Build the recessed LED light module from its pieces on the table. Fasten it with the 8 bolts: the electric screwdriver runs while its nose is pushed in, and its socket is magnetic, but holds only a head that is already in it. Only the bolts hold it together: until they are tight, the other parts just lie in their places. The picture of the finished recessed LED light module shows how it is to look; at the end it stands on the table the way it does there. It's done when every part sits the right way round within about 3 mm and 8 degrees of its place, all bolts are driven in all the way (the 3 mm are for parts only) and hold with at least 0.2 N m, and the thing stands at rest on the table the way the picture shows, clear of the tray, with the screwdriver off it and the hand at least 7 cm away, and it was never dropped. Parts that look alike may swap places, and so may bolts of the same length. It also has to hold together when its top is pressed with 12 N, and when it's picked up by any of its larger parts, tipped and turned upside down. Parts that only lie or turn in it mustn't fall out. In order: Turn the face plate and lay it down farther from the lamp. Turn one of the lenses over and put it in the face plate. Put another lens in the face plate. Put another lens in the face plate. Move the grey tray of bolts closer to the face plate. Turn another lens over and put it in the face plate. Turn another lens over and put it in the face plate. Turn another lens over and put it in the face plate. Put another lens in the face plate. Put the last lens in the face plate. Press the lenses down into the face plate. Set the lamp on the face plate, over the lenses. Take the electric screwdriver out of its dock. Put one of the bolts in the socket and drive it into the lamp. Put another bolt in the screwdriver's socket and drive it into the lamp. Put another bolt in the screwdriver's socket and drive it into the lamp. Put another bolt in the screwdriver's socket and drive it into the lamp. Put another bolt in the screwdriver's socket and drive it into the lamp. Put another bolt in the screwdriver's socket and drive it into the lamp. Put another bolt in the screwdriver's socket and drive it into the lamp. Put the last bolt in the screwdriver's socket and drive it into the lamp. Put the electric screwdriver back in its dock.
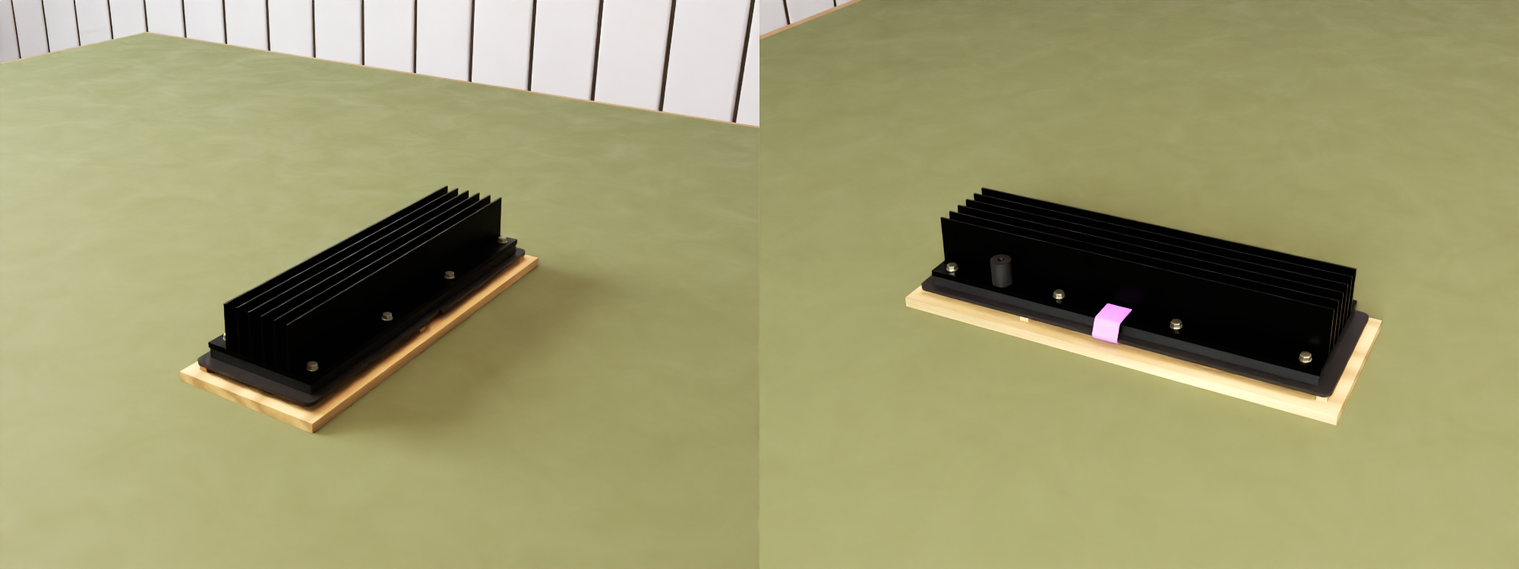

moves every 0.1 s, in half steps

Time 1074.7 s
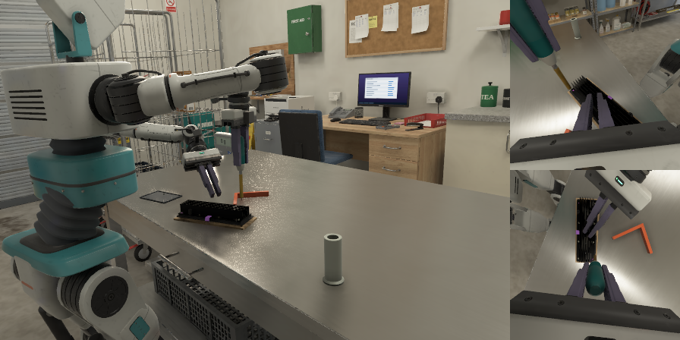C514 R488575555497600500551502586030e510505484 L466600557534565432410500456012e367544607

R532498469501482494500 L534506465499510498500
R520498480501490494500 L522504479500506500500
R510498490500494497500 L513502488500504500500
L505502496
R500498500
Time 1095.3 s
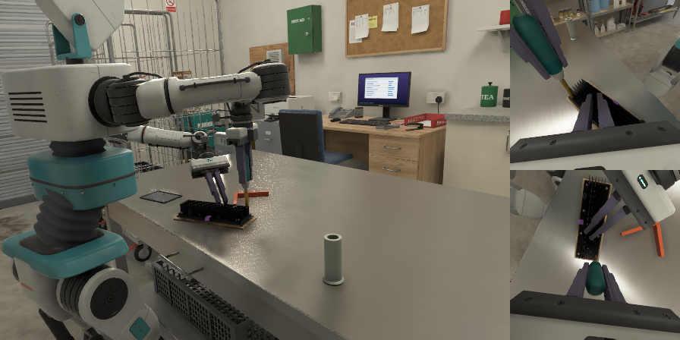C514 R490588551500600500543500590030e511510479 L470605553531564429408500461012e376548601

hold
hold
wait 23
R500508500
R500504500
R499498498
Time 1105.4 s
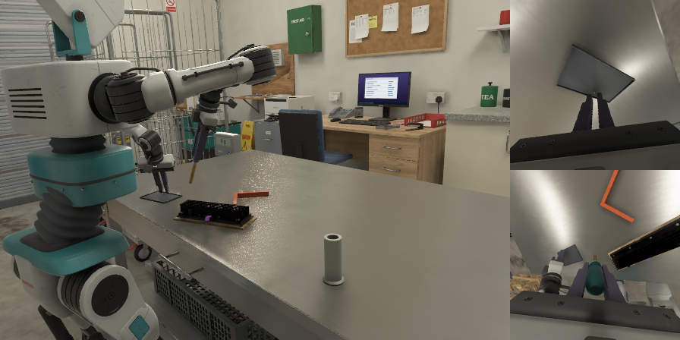C514 R447572584467591524529534411030e504500501 L403616635498587550400500496012e342520619

hold
L500502500
L500504500
L499504498
L499504498
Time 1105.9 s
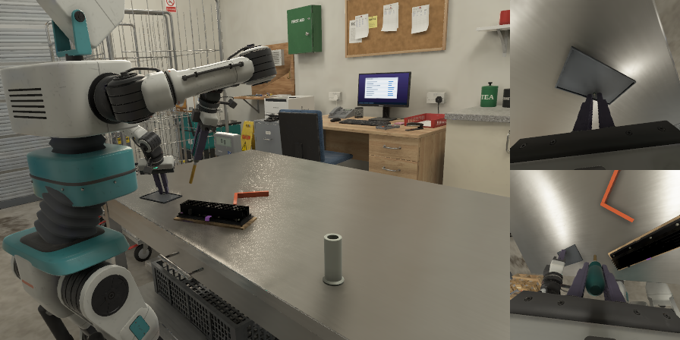C514 R447572584467591524529534411030e504500501 L403618635498587550400500496012e342520619

L498504501
L500504503
L500506503
L500500500
hold
hold
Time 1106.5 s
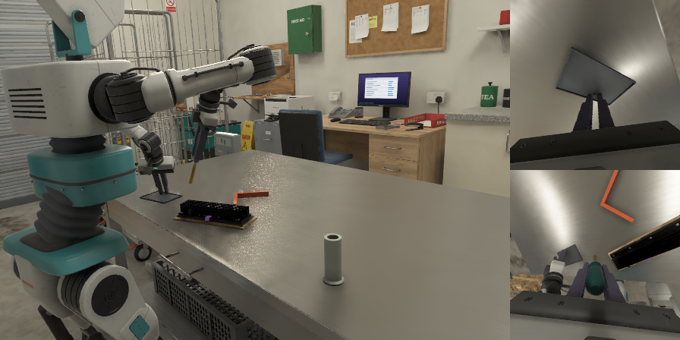C514 R447572584467591524529534411030e504500501 L403618635498587550400500496012e342521619

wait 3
L498500501500500500497
L500500503500500500497
L501500502500500500504
L500500500
L499500498500500500504
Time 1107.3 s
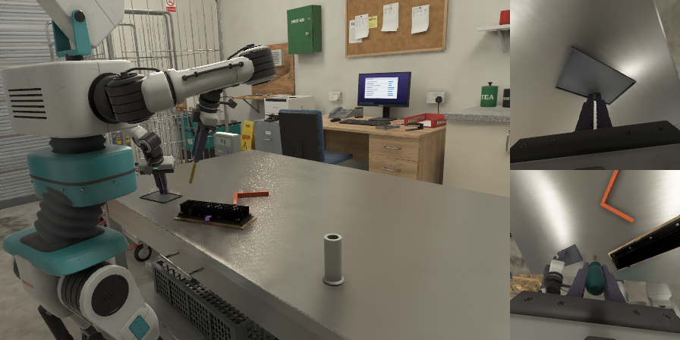C514 R447572584467591524529534411030e504500501 L403618635498587550400500496007e342521619

hold
L500500500
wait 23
L500494500
L498488501
L498486501500494500500
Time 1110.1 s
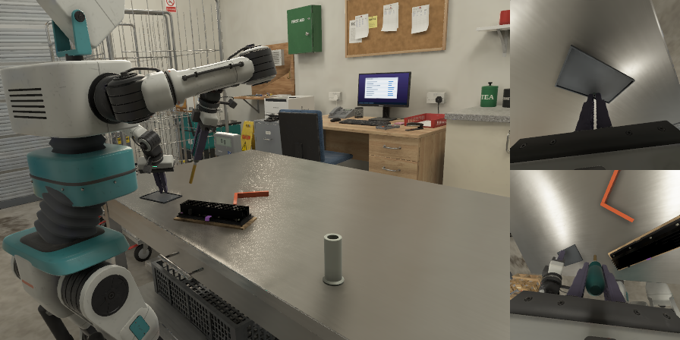C514 R447572584467591524529534411030e504500501 L402616635498587550400500495006e342520619

L497488500500482500500
L496492498500466500500
L494498495500452500500
L492502493501438502500
L491502492501430502500
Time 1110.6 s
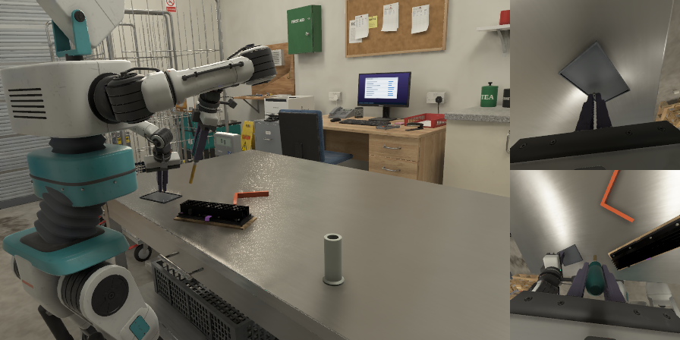C514 R447572584467591524529534411030e504500501 L401615634480587546409500459006e350523618

L491500492500436500500
L492500493500448500500
L496500495502464499500
L500500497502476499500
L499504498500486500500
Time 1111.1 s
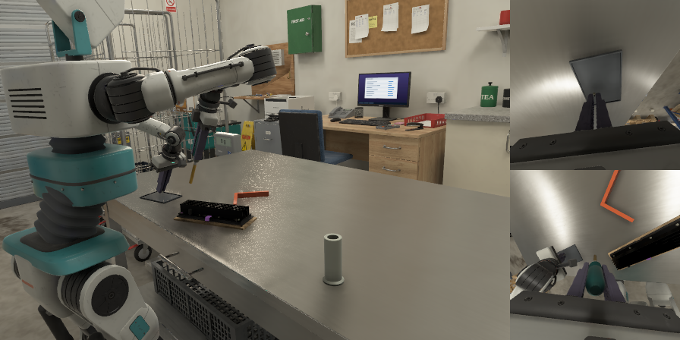C514 R447572584467591524529534411030e504500501 L400615633461586532436500423006e357527616

L499508498500492500500
L500510500
L500510500
L500508500
L502504499
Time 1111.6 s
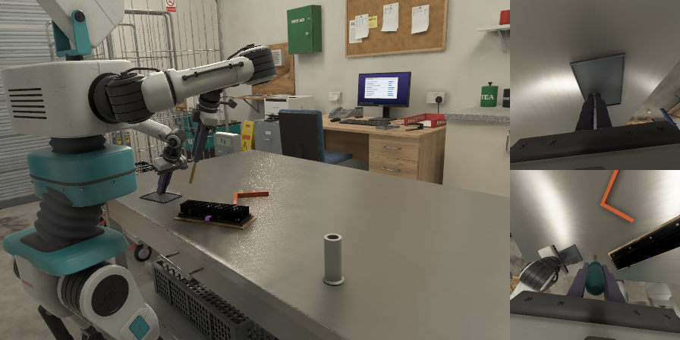C514 R447572584467591524529534411030e504500501 L399618632461586531438500421006e358528615

hold
hold
hold
hold
hold
hold
L500500500500498500500
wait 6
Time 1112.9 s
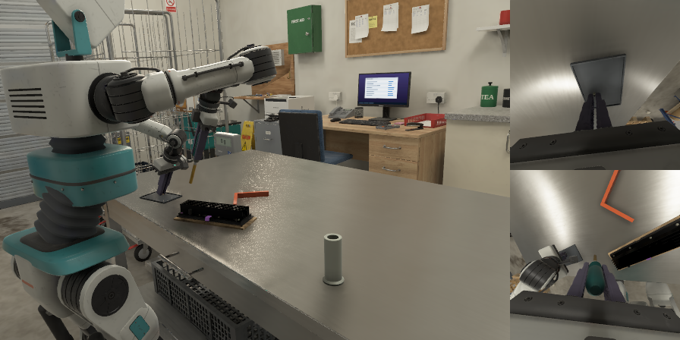C514 R447572584467591524529534411030e504500501 L400618632460586531439500421006e358528615

hold
hold
L500500500500500500515
L500500500500500500506
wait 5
L498496501
L498490501499500498500
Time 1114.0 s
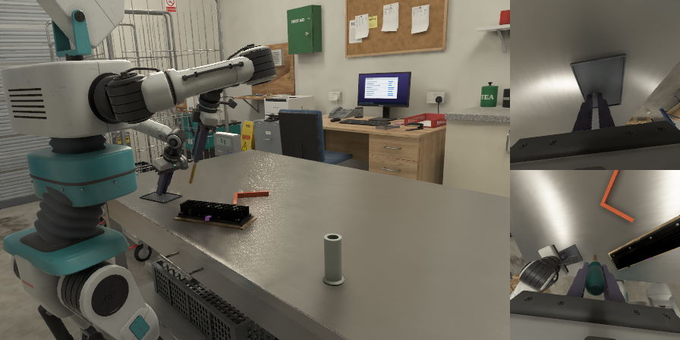C514 R447572584467591524529534411030e504500501 L399618632460586531439500421012e358528615

L498486501496500495500
L498484501493500490500
L495488504484500482500
L495492506477500472500
L495498504476500468500
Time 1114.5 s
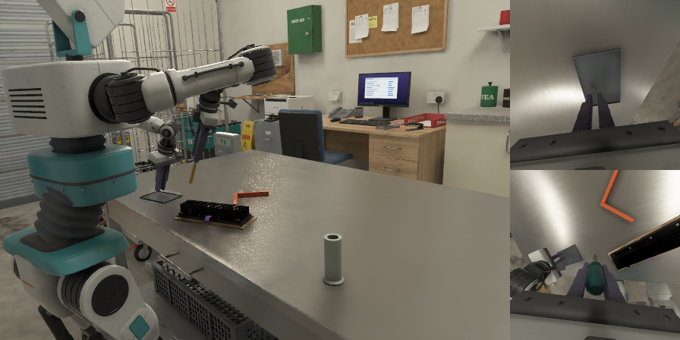C514 R447572584467591524529534411030e504500501 L399614633473594521439500421012e346525618

L498504501477500469500
L498506501485500479500
L498502501490500487500
hold
hold
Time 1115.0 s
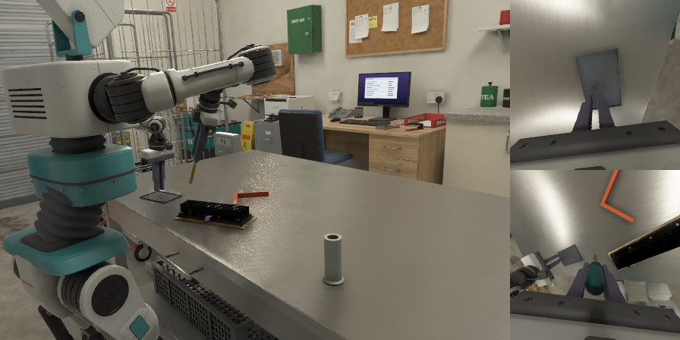C514 R447572584467591524529534411030e504500501 L398615633490599508439500421012e334525619

hold
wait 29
L500502500
L502504499
L503504498500502500500
L503506498500504500500
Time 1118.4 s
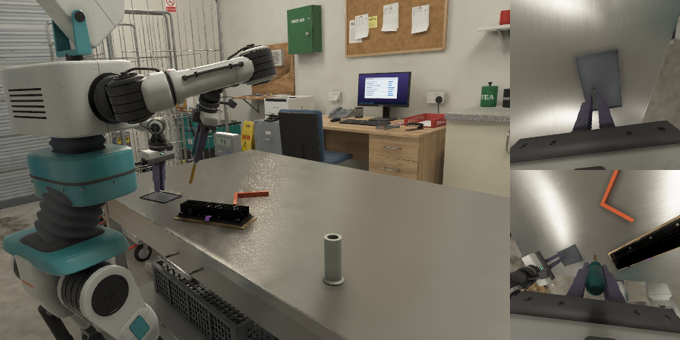C514 R447572584467591524529534411030e504500501 L399616633490599508438500421012e334525619

L503508498
L502508499500502500500
L503506500500504500500
L502508499
L502508499
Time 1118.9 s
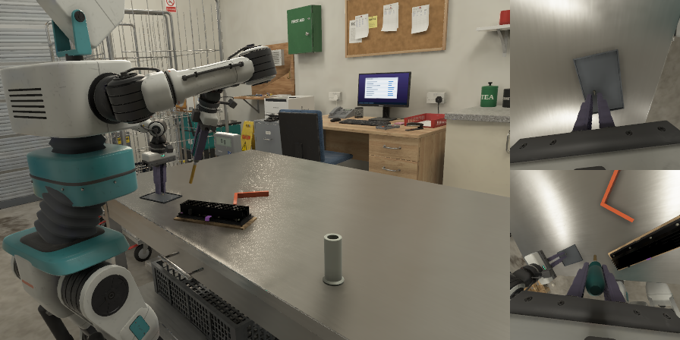C514 R447572584467591524529534411030e504500501 L399618633491599508436500423012e335527618

L500506500
L500504500
hold
L500504500
hold
